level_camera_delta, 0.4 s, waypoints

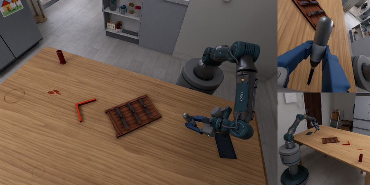R 347 737 410, -54 66 53, 46 -29 84, 29. Base. Camera 887, 7 79 61, 100 -9 0

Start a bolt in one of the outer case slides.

R374458572514509555472
